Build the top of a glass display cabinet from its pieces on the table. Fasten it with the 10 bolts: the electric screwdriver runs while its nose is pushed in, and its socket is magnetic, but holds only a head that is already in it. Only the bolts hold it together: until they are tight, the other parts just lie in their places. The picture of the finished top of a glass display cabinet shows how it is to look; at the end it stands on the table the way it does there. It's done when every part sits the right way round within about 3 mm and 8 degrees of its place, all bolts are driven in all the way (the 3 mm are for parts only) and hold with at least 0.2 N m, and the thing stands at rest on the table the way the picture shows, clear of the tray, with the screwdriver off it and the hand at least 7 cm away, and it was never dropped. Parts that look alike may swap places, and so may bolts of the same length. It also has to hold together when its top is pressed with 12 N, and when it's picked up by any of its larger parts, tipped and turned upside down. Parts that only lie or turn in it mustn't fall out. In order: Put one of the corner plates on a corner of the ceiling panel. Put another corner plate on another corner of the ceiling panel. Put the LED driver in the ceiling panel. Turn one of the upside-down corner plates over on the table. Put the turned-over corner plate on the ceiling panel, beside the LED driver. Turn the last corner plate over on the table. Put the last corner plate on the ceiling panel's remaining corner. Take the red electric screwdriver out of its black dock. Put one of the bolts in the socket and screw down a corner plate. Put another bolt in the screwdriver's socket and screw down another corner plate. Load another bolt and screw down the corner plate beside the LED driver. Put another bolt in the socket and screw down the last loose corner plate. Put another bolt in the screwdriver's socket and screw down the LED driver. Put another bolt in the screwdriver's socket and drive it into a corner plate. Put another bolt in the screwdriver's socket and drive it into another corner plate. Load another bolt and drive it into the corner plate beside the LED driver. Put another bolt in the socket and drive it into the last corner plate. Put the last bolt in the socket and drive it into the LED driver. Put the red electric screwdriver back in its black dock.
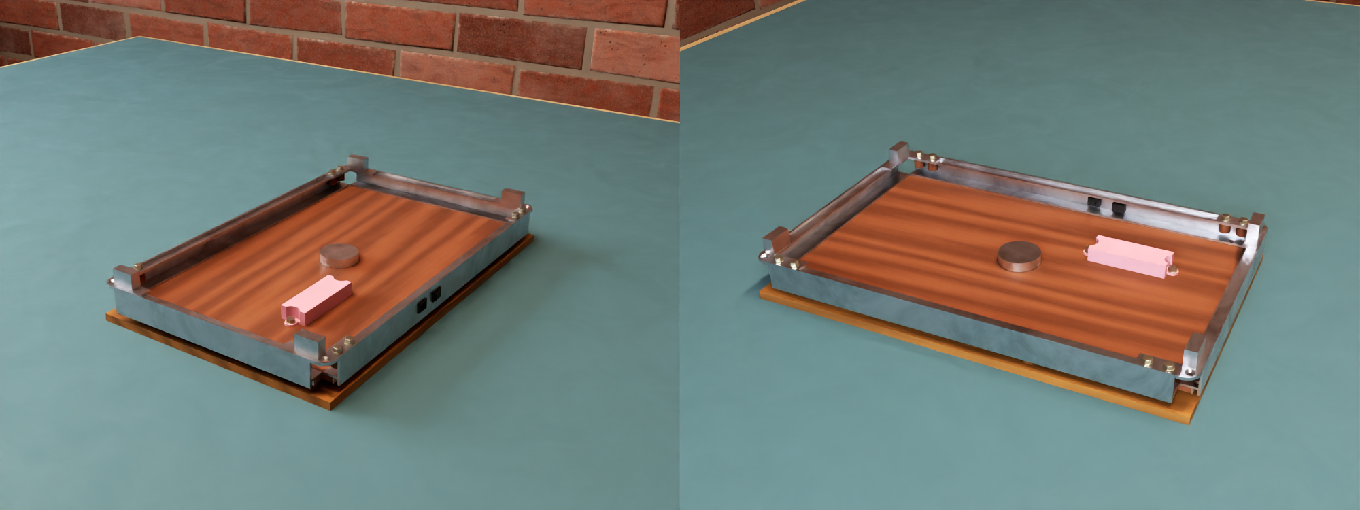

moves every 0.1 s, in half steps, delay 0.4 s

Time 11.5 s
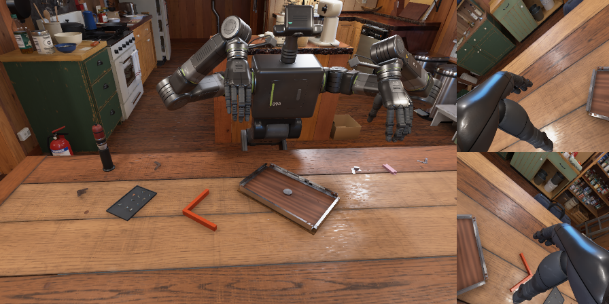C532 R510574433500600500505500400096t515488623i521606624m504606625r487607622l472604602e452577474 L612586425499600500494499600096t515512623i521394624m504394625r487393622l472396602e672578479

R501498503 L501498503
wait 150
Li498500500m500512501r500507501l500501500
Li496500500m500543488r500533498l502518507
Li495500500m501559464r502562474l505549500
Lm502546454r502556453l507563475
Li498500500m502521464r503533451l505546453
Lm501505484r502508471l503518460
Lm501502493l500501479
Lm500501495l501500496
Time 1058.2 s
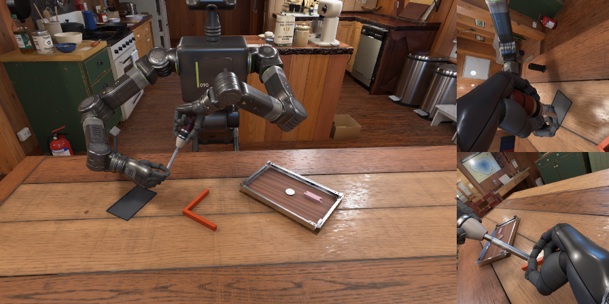C532 R450628427578539549553500415000t518539606i519551608m506545562r490543556l478542551e369603494 L464600436461587469570507429026t516474624i524434625m506431625r490457556l478458551e554594467

R498502499m500499503r499499502
R496506498t500501500m500499504r500499503l501499502
R494512499i500498499m500500504r500499503l501499503
R492514498i500499499m500500503r500499503
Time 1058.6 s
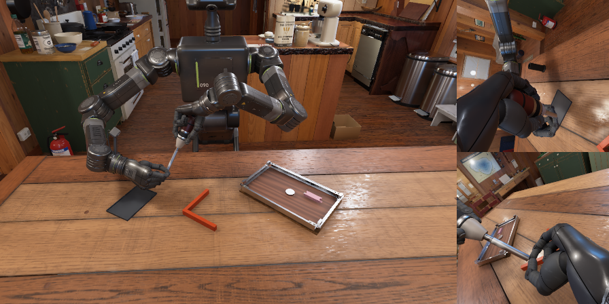C532 R450628427578539549553500415000t518539606i519551608m506545562r490543556l478542551e369603494 L464600436461587469570507429026t516474624i524434625m506431625r490457556l478458551e554594467

R493514497t500502499m500500503r500499503l500499502 Lt501469488
R495510497l500499502
R500506500m500500502
Rt500501500i500499500r500500501
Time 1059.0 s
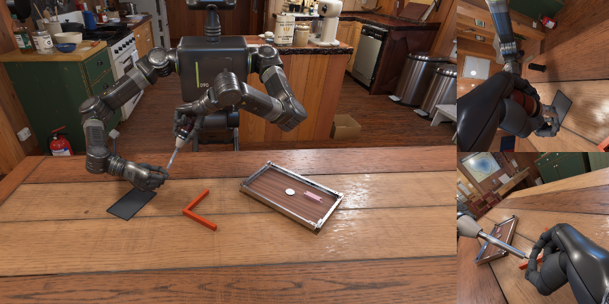C532 R449630426578539549553500415000t518539606i520550607m506544567r490542559l479541554e369603494 L464600436461587469570507429026t515474624i524434625m506431625r490457556l478458551e554594467

Rm500500501r500500501
Rl501500501
Rm500500501r500500501
hold
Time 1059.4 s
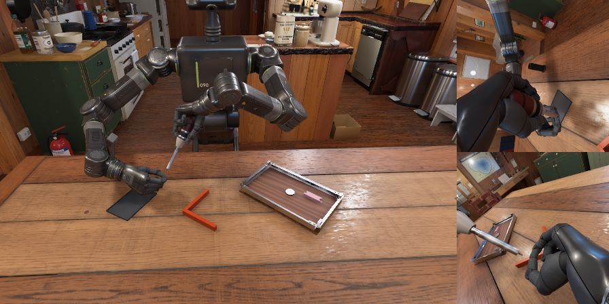C532 R448633425578539549553500415000t518540606i520550607m506544569r490541561l478539556e370604494 L464600436461587469570506429026t515474624i524434625m506431625r490457556l478458551e554594467

hold
hold
hold
hold
hold
hold
Lt502469488
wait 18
R508498502499500502500i499500500m500500501 L508496502
R531498504497500505500t500498500i499503500m500500502r500499501l500500501 L529498499504494497500
R559500506496502509500t500495501i499508501r500500502l500500502 L554502493505486494500
R587500508491502514500t500493500i499510500m500500502r500500502 L579504492508480493500
R604500510490504517500m500500502r500500502l500500502e516492470 L596506490509476491500
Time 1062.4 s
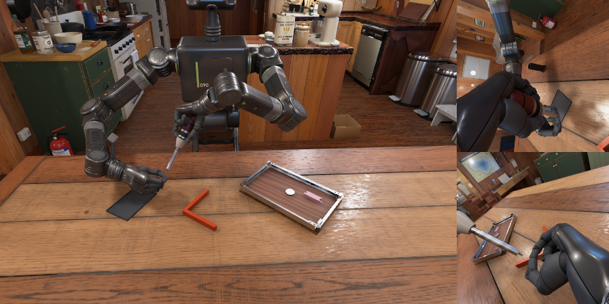C532 R448633425578539549553500415000t518540606i519550607m507544571r490541563l479539557e370605494 L464600436461587469570506429026t515474624i524434625m506431625r490457556l478458551e554594467

R611500509489504519500 L604506492511474490500
R607502507490504520500 L604506492511474490500
R609502508490504517500 L604504490511474490500
R614502508490504517500e548474441 L605504488510474489500
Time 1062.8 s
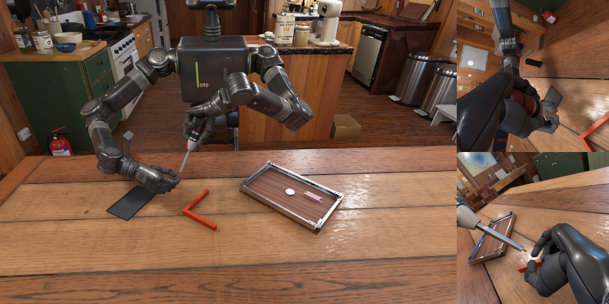C532 R460634426576546546552501415001t518535606i518558608m507544573r490541565l479539559e372605492 L475601434467589469577506436026t515474624i524434625m506431625r490457556l478458551e561595469

R615502511489504519500 L606502487511472487500
R616502509489504519500 L606504487512472488500
R615502511489506519500 L604504486511474490500
R613504510490506520500 L603506485511474492500e552484534
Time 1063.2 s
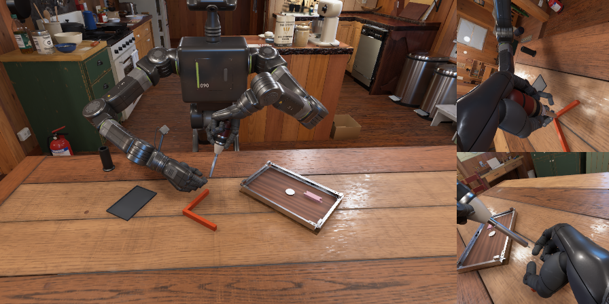C532 R482635427570558541550501413004t518533606i518561607m507544574r490540566l479539560e378602483 L496603432479594472587505452026t515474624i524434625m506431625r490457556l478458551e575595474

R611504509490504520500 L601508484512474493500
R609506508490504520500 L603508485514474493500
R608504510489506519500 L603508485514474493500
R608502512490506517500 L603504483513474495500
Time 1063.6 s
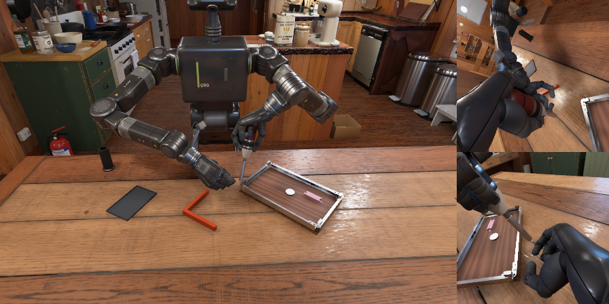C532 R505636429563569535548501412004t518533606i518561607m507544574r490540566l479539560e391597471 L518605429491597476595502469026t515474624i524434625m506431625r490457556l478458551e586594481

R611500513490504517500e620496482 L602506482513474495500
R611502513490504517500 L602510482515476496500
R610504511489504519500 L601510484513476495500
R602504509490504517500e625482507 L598508485513474495500
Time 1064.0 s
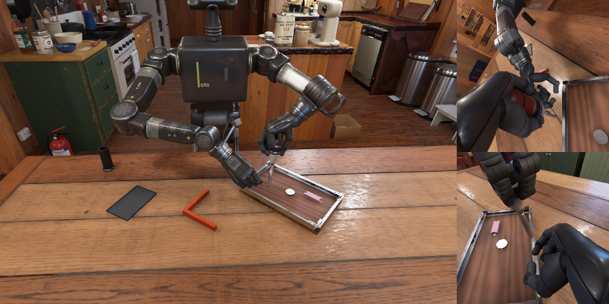C532 R527638430554579529545501411004t518533606i518561607m507544574r490540566l479539560e411596463 L539608426498599485599500487026t515474624i524434625m506431625r490457556l478458551e595591488

R591504510490504515500 L595508488513474495500
R569506509492504512500 L589508490513476495500
R541516506495502506500 L576508490511482496500m500514494
R516524503 L557512492509486495500
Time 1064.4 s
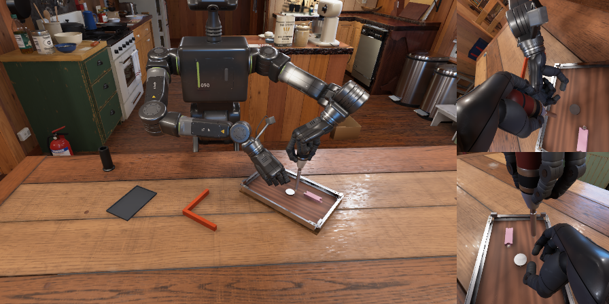C532 R551640432543588521543501410004t518533606i518561607m507544574r490540566l479539560e442594461 L562611422502600496600498506026t515473624i524434625m506431625r490457556l478458551e601588492

R501518503 L529522496504492497500
L509526500
hold
R498498504 L498502504
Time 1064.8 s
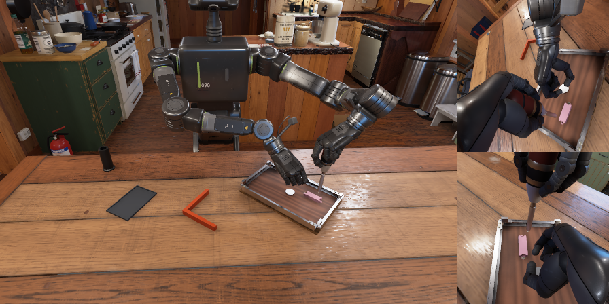C532 R561642433538591518541500409004t518533606i518561607m507544574r490540566l479539560e454593464 L577613421504600504598496519026t515473624i524434625m506431625r490457556l478458551e602586493

hold
hold
hold
hold
